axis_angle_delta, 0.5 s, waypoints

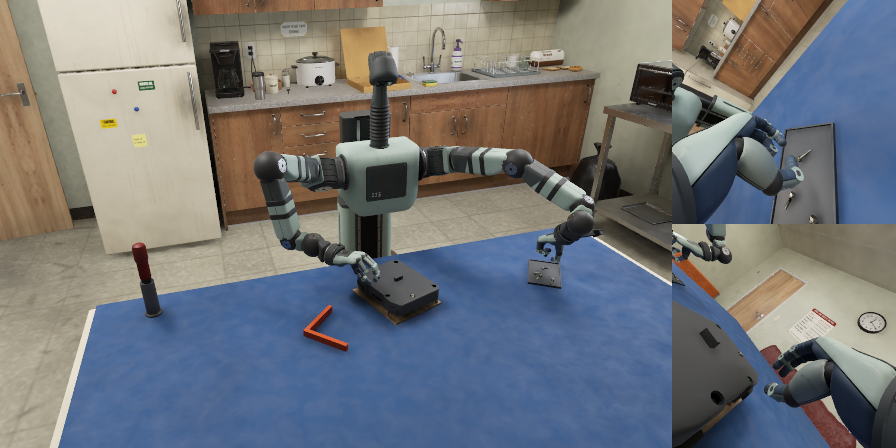R 480 -170 864, 53 45 -72, 55 47 69, 18, tips 13 24 105, 20 55 105, 5 54 106, -8 34 56. L 450 430 803, -1 0 -100, 99 14 -1, 9, tips 15 -24 90, 15 -54 91, 6 -37 62, -8 -34 55. Base. Camera 1586 -550 1615, -87 22 -44, 26 97 -3

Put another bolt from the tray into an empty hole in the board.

right position: 0.0 0.0 0.0; gripper: 1.8; thumb: 0.0 0.0 0.0; index: 0.0 0.0 0.0; middle: 0.0 0.1 0.0; ring: 0.0 0.0 0.0
left position: -0.4 -0.9 -4.7; rotation: -0.05 -0.01 -1.00 4.5; gripper: 0.9; thumb: 0.0 0.0 0.0; index: -0.1 0.1 0.0; middle: 0.0 0.0 -0.1; ring: 0.0 0.0 0.0
base: 0.0 0.0 0.0
